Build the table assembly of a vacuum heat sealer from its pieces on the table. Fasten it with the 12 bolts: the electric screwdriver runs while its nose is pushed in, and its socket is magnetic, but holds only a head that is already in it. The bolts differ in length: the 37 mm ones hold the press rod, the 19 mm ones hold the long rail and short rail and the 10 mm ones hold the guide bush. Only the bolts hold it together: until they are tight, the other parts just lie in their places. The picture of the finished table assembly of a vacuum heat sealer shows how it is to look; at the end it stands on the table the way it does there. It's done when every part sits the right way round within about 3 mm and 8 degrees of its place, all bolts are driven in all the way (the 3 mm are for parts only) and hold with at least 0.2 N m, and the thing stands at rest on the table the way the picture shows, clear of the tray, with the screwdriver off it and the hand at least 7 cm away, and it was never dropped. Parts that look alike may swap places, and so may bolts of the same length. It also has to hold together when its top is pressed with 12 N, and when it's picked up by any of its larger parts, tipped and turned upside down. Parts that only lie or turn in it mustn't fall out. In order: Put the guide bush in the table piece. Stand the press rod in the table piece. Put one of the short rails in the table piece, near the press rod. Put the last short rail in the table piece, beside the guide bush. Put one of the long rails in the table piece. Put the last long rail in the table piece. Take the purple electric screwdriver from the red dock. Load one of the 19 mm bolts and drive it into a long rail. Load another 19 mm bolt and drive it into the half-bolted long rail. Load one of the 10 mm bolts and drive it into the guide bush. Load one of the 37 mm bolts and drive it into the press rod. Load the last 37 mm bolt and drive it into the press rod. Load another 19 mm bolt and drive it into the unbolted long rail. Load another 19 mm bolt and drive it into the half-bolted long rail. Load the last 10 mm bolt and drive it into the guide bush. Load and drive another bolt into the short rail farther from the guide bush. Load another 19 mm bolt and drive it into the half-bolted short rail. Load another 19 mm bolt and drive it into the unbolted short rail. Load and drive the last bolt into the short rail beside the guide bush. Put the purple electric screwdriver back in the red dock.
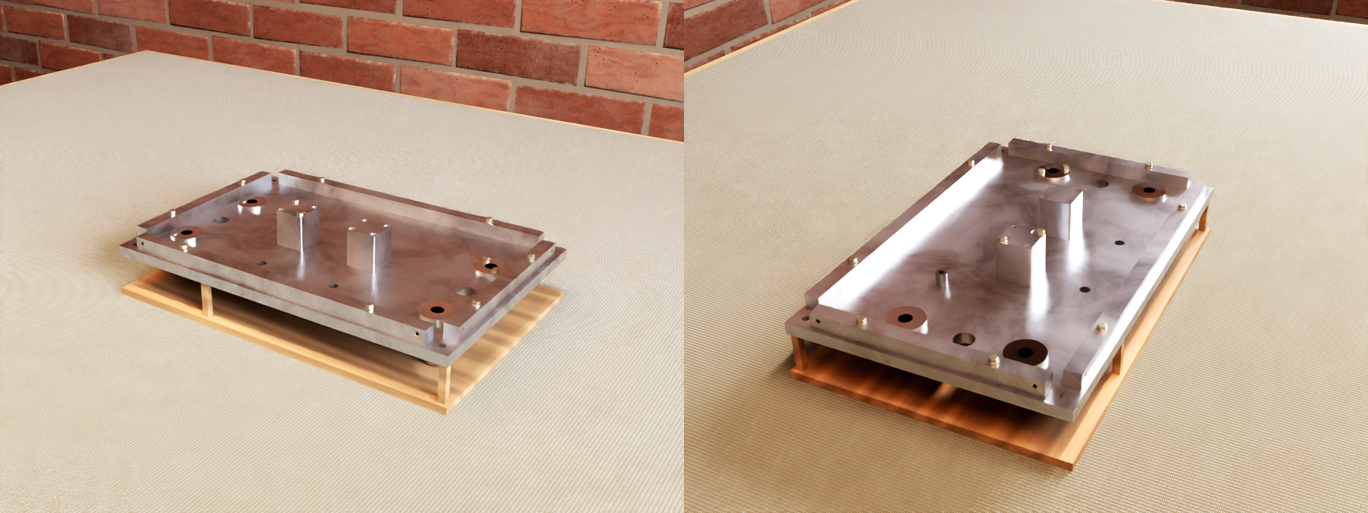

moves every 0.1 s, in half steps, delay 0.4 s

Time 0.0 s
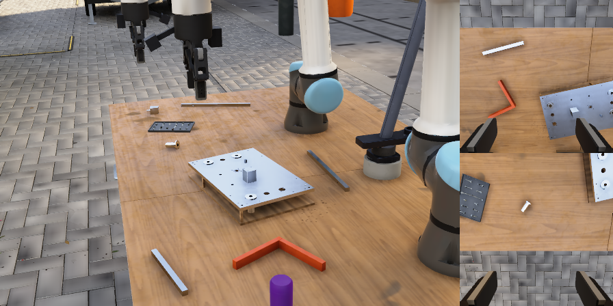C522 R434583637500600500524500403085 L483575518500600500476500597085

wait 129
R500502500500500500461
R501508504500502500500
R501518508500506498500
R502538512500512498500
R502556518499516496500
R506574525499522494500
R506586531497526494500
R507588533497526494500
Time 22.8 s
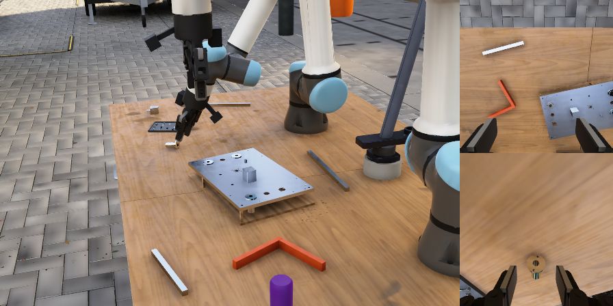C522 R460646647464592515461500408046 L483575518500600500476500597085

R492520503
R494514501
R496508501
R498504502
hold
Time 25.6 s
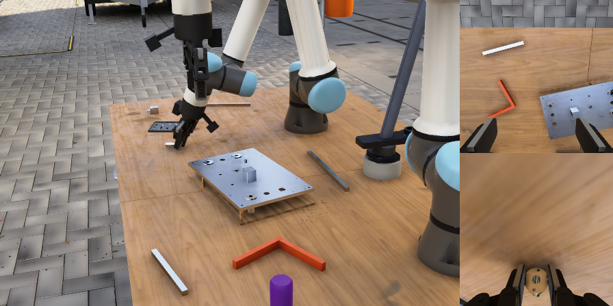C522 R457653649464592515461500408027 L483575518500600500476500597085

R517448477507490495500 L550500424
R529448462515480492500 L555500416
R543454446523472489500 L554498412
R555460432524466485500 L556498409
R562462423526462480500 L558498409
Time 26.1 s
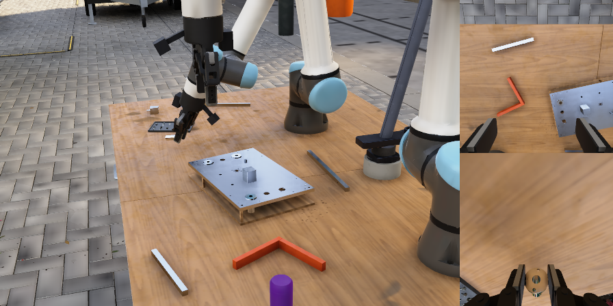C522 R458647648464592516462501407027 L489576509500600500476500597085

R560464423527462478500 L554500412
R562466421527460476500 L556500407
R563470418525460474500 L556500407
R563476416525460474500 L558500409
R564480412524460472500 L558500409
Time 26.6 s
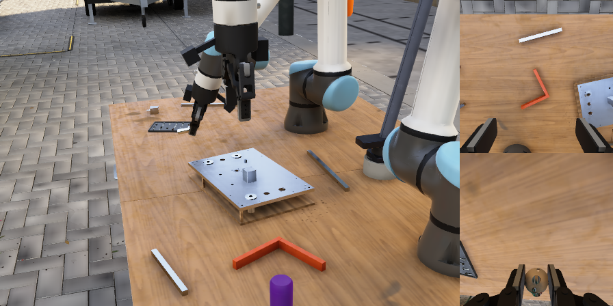C522 R472634630470592526494525403027 L505576482499600501476499597085

R563486416524462470500 L551498418
R563486415524460468500 L546498425
R561486417522460469500 L535500447
R563486416520462467500 L522502467
R565488414519462465500 L510500484
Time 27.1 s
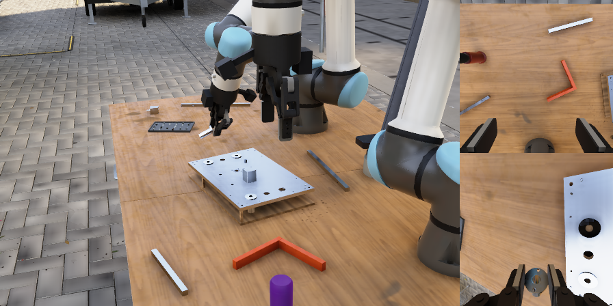C522 R489626607479590538537544418027 L521576458499600501476499597085

R563492416519464465500
R565498416519464463500 L500500498
R561502419517464463500
R561506419517464461500 L500500500
R561508417515466460500
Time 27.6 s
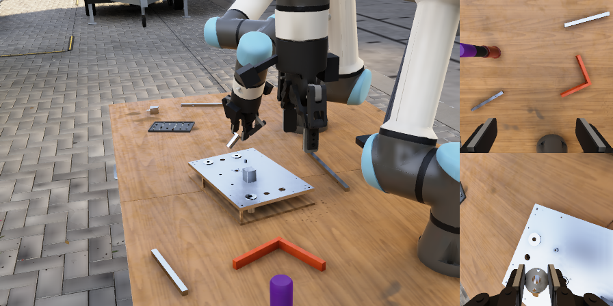C522 R506622584488586550575541449027 L527576447500600500476500597085

R554514424513470462500
R549518433511474466500
R538524450509482475500
R524528468506488483500
R510524484
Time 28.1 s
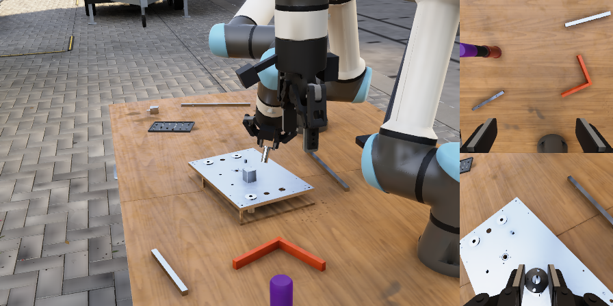C522 R523622563497580560597516483027 L527576447500600500476500597085

R503518494
R500510500
hold
hold
hold
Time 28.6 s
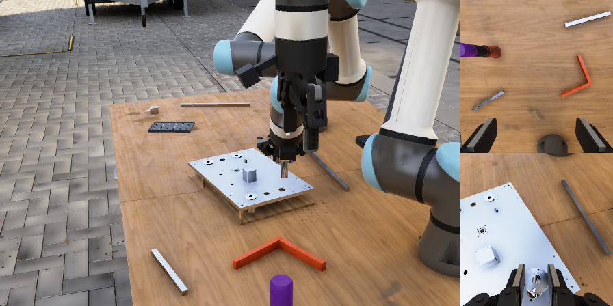C522 R531627553502576565600501497027 L527576447500600500476500597085

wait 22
R498504500
R494508503
R492508503
R494508503
R496506503
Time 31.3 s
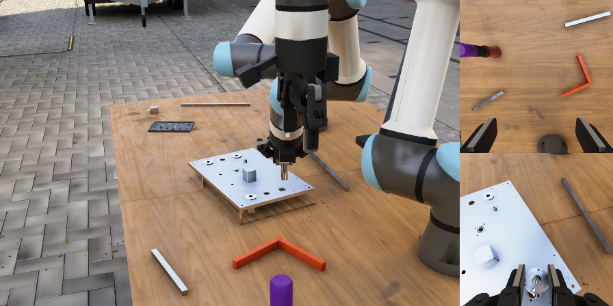C522 R531629553502576565600501496027 L527576447500600500476500597085

hold
R500500500
hold
hold
hold
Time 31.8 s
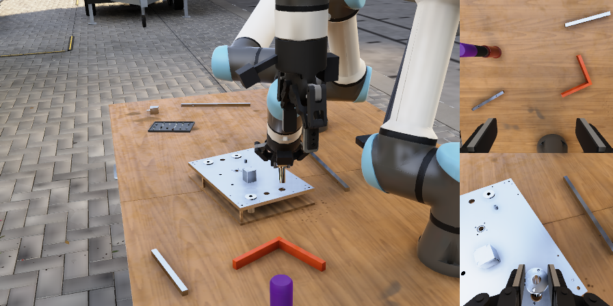C522 R529631554502576565600501496027 L527576447500600500476500597085

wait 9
R500502498
R499504492502500502500
R501508490
R501510490
R501510492
R499508496
R500506498
R500504500
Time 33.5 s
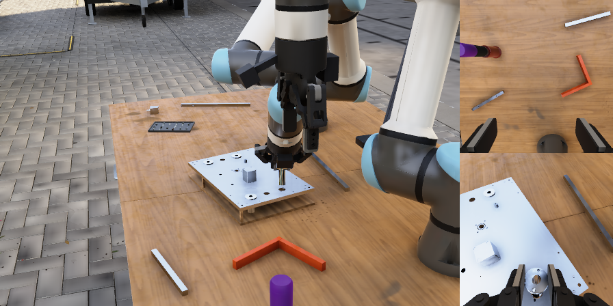C522 R529632552501576565600501496027 L527576447500600500476500597085

hold
hold
hold
hold
hold
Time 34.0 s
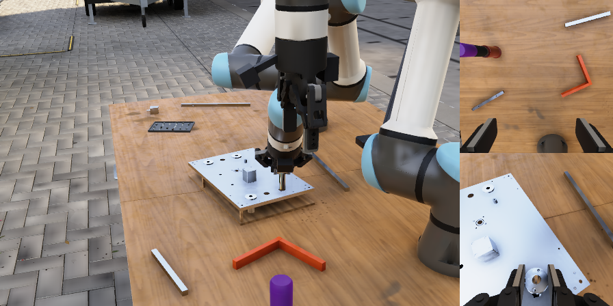C522 R529634551501576565600501496027 L527576447500600500476500597085

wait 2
R500502500
R500504500
R500506500
R500504500
R500504500
R500504502
R501504504
R501504506
R500502502508500499500
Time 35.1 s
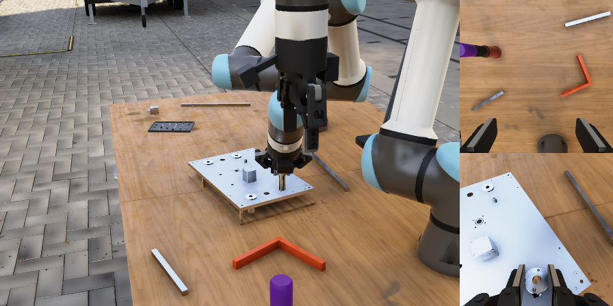C522 R529635551501576565600501496027 L527576447500600500476500597085

R499502496518500499500
R499502492524500501500
R499502490524500501500
R497502492520500499500
R495502495512500500500
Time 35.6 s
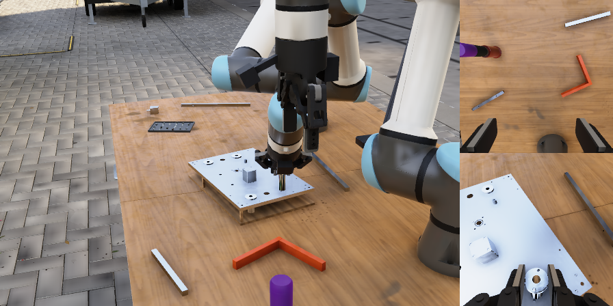C522 R529635552501573568600501496027 L527576447500600500476500597085

R498504498506500501500
R500504498504500501500
R502502498504500501500
R504502497504500499500
R504502497506500499500
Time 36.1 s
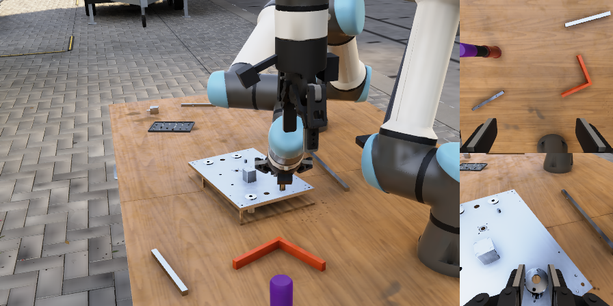C522 R529635550502561579600501497027 L527576447500600500476500597085

R501504496510500499500
R501504494514500498500
R499504492518500498500
R499502494510500499500
R499502496498500500500
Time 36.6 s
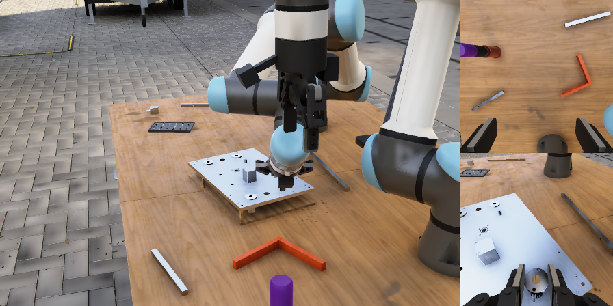C522 R529635550501558582600502497027 L527576447500600500476500597085

R500502498494500501500
R498506500
R498506500
R498506502498500500500
R500506502
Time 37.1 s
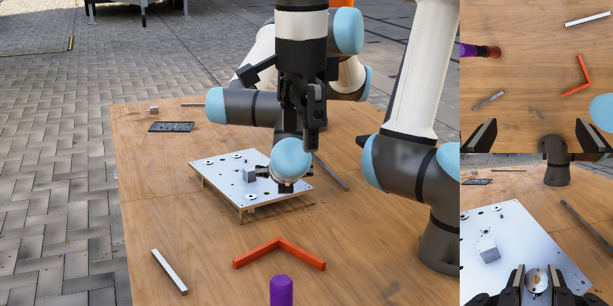C522 R529636548501551586600502497027 L527576447500600500476500597085

hold
R502506500
R504506497
R502506498
R500506498
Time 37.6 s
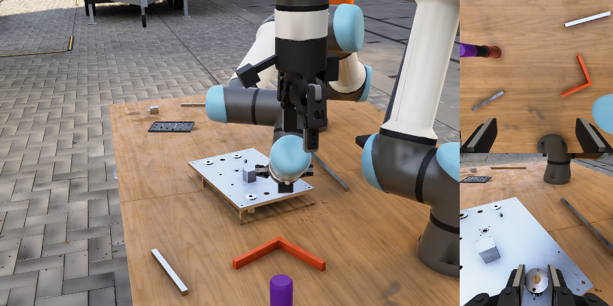C522 R529636549501552585600502497027 L527576447500600500476500597085

hold
hold
hold
hold
hold
hold
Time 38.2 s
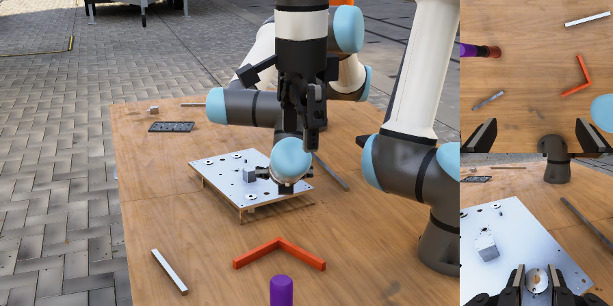C522 R529637548501552586600502497027 L527576447500600500476500597085

R500500500
R500504500
R500506500
R500508500
R500510500
R500510500
R500510500
R500510500
R500510500
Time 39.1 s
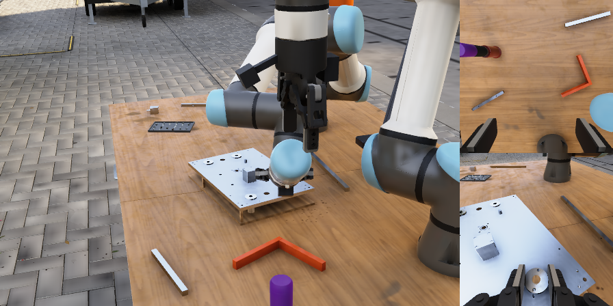C522 R529638548501552585600502497027 L527576447500600500476500597085

R500508500
R500506500
R500504500
R500504500
R500504500
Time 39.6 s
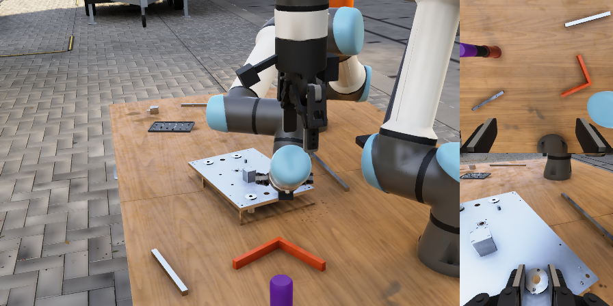C522 R529641548501552585600502497027 L527576447500600500476500597085

R500506500
hold
R500500500500500500500
hold
hold
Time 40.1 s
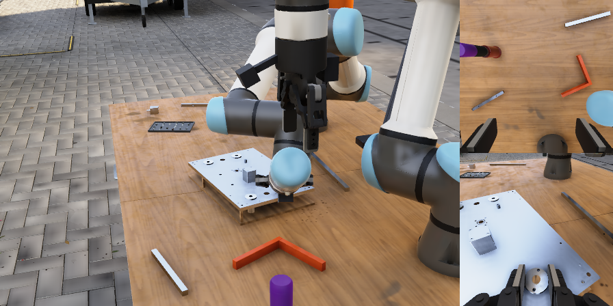C522 R529642548502552586600501497027 L527576447500600500476500597085

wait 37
R500500500500500500514
R500500500500500500510
hold
hold
hold
R501494496
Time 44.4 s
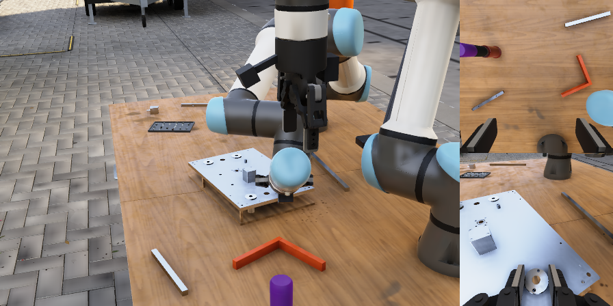C522 R529642548502552586600501497041 L527576447500600500476500597085

R501484492
R500472486
R499460482
R498450482
R493448491498502502512
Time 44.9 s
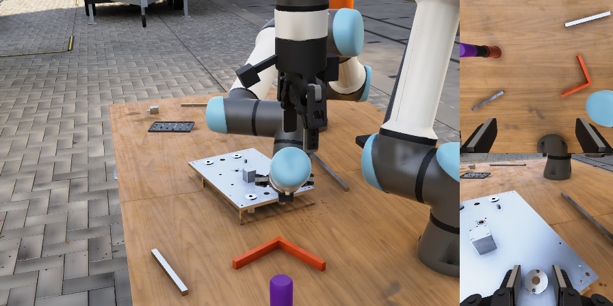C522 R529641548502552586600501497037 L527576447500600500476500597085

R484452512497504505500
R473462536495506507500
R458480560491508509500
R450496578489510512500
R446502588488512512500
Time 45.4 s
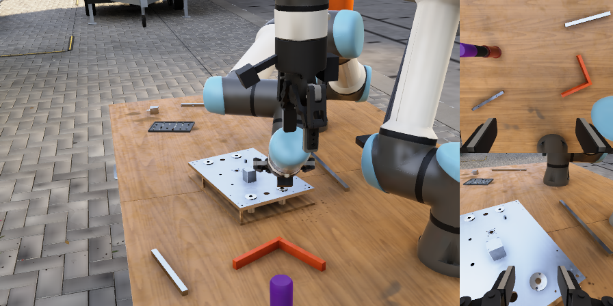C522 R528629544502553585600502496048 L527576447500600500476500597085

R448506588486512512500
R444506591486512514500
R447506586486510514500
R449506582486510512500
R447506584488512512500
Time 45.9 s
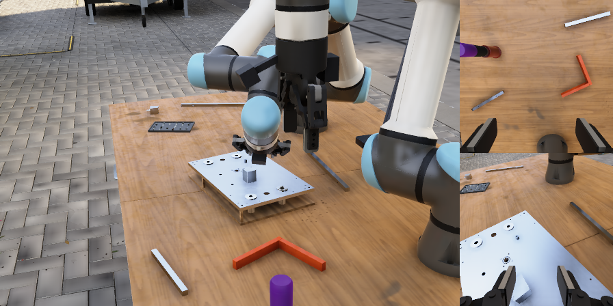C522 R516627564504560580598511486049 L527576447500600500476500597085

R449504584488512512500
R447502586486512512500
R446504588488512512500
R444508591488512512500
R446508588488514512500
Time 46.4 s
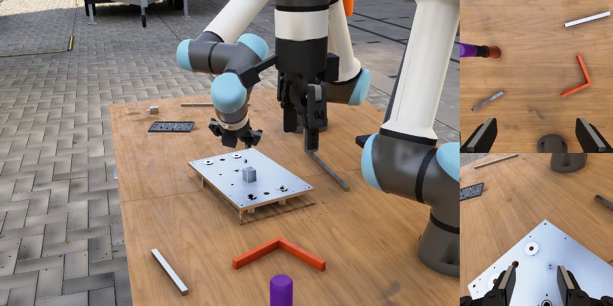C522 R502629588506569572594520473049 L527576447500600500476500597085

R444506589487514510500
R444506589487514510500
R446506588489514510500
R449504584489512510500
R449504582489512510500
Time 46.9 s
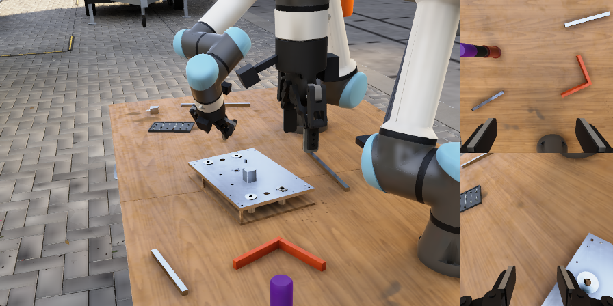C522 R487631613508578563587525458049 L527576447500600500476500597085

R447504584489514510500
R445506586489516510500
R444506589489516510500
R442506591489516508500
R442506591489516508500
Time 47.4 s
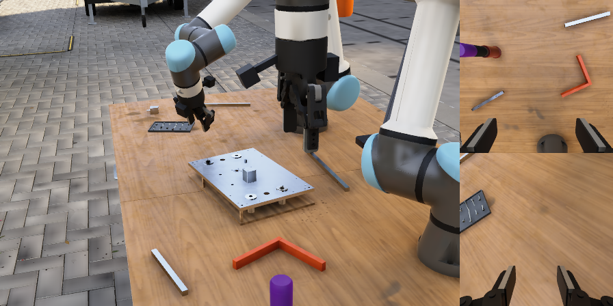C522 R473632637509585552579526444049 L527576447500600500476500597085

R442508591491516507500
R444506591491516507500
R444506589489516508500
R445506586491516505500
R447506582491516505500
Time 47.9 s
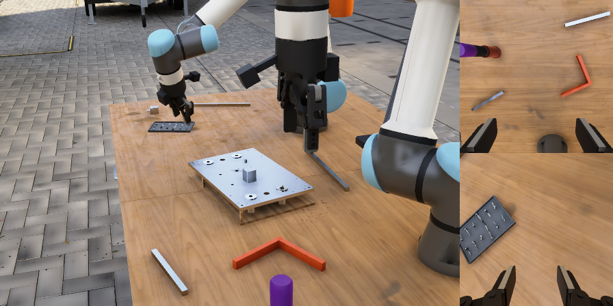C522 R458634661510590541567525430049 L527576447500600500476500597085

R445506584491516505500
R444508589491516505500
R444508591490518503500
R444506589488518504500
R444506589490518503500
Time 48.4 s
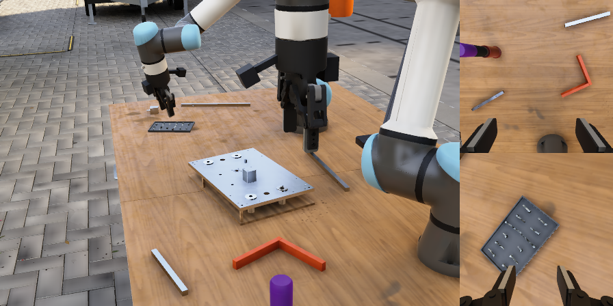C522 R443636685511595530553520418049 L527576447500600500476500597085

R442506589490518503500
R443506587490516503500
R446506588490516503500
R449506584490518503500
R451506580490516501500
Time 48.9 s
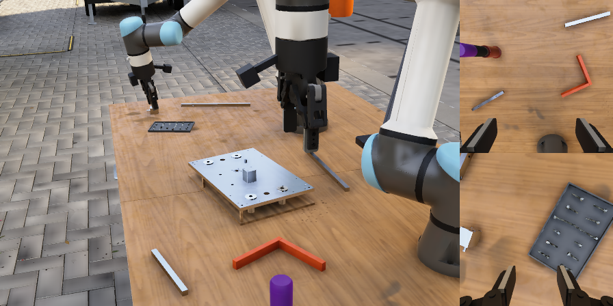C522 R429638707513597520540513409049 L527576447500600500476500597085

R452506577492516501500
R459506566492514501500
R471502551494510501500
R484502529496506501500
R492500513
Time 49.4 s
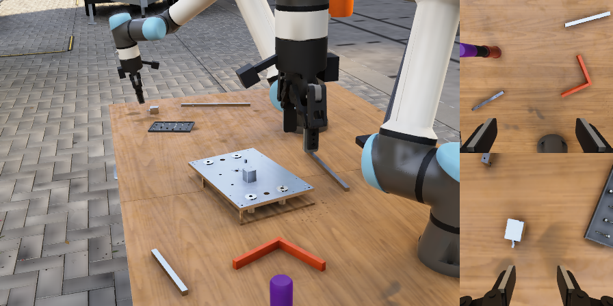C522 R413639733514599507523504403049 L527576447500600500476500597085

hold
hold
hold
hold
hold
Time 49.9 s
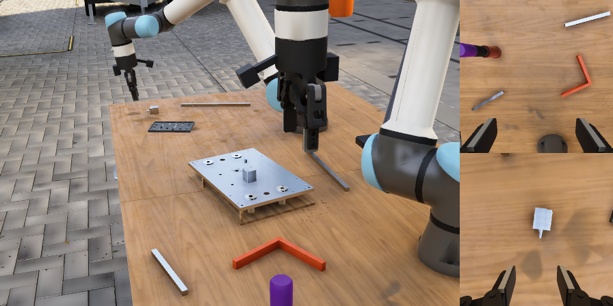C522 R408640743514599502516500401049 L527576447500600500476500597085

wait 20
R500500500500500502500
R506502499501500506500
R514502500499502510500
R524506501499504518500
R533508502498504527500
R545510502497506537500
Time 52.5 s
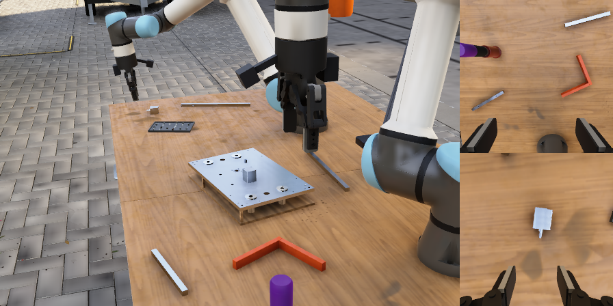C522 R408640743513599502516500401049 L527576447500600500476500597085

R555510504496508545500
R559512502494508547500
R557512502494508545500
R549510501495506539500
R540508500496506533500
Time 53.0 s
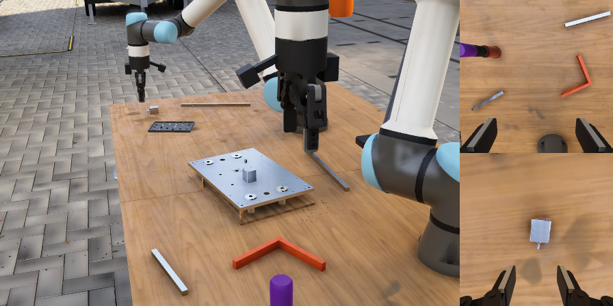C522 R414641743497600501513502401049 L527576447500600500476500597085

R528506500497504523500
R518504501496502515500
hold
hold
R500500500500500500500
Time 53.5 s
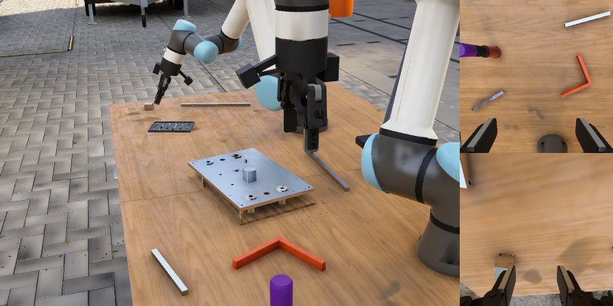C522 R428644743458591499506502400049 L527576447500600500476500597085

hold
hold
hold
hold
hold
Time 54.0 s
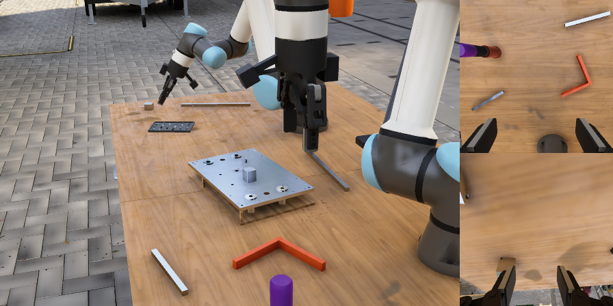C522 R432645743450587498504500400049 L527576447500600500476500597085

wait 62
R496500501
R491500505499500496500
R481498511500500488500
R464494517501500478500
R449492523502500467500
R435490529502500459500
R428488532504500455500
R427486530504500455500
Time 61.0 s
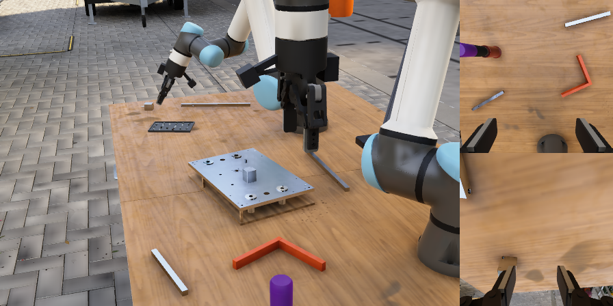C522 R430645744452588498504500400049 L527576447500600500476500597085

R433488527502502457500
R445490524501502464500
R454492520502500471500
R468494515501500480500
R479496509500500488500
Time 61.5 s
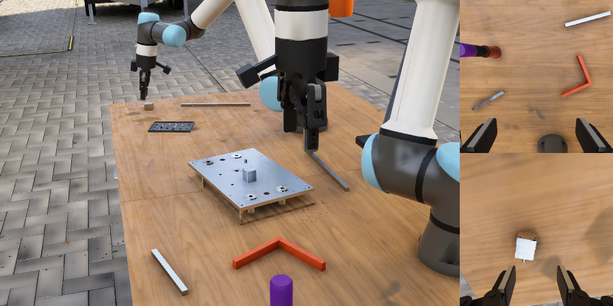C522 R414642752485599499504500400049 L527576447500600500476500597085

hold
R498500500
R500502500502500500500
R500500500
R500500500500500500500
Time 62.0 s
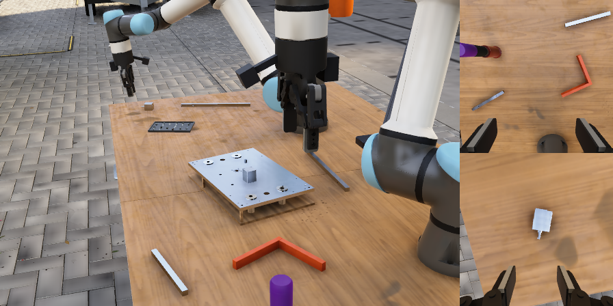C522 R401640757513599500503500400049 L527576447500600500476500597085

hold
hold
hold
hold
hold
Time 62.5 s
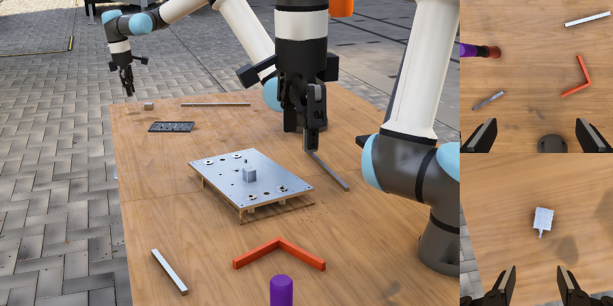C522 R401640757514599501504501400049 L527576447500600500476500597085

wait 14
R504500499501500504500
R510502499501502510500
R520504497501504518500
R532508498501506524500
R544508498503508534500
R552512495504510542500
R558512494502512546500
R557512492500510546500
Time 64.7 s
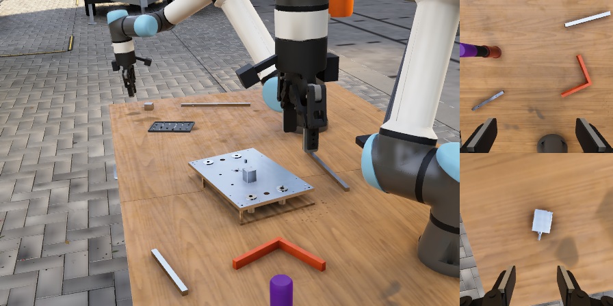C522 R403641757507600501502501400049 L527576447500600500476500597085

R552510493502508542500
R542508494501508534500
R528506498499506524500
R518506499498504516500
R510504501499502508500
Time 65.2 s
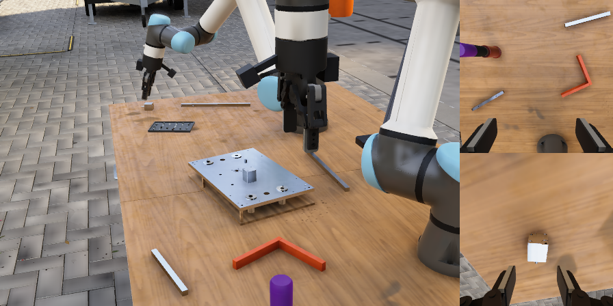C522 R417643755469595505492502400049 L527576447500600500476500597085

hold
R500500500
hold
hold
hold
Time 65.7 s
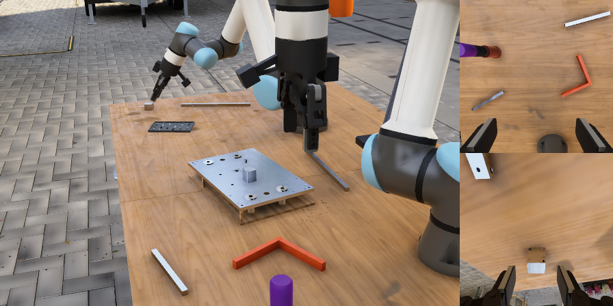C522 R424645755451587507487501401049 L527576447500600500476500597085

R500500500
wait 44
R498504500
R496508501
R492514501
R488520502
R488522502
R488522500
